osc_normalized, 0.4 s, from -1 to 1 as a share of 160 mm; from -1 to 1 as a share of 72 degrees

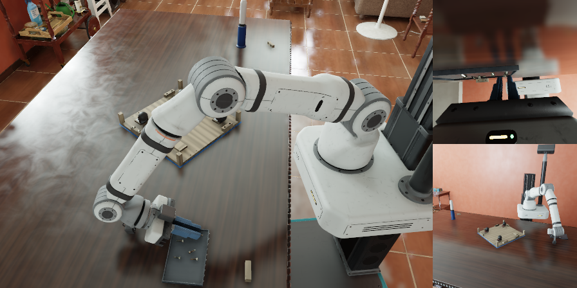R 490 163 22, -86 11 -50, -12 -99 0, 10. Base. Camera 486 645 776, -7 -73 -68, -99 10 0

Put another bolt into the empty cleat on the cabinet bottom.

[0.001, 0.000, -0.015, 0.000, 0.000, 0.000, 0.82, 0.000, 0.000, 0.000]
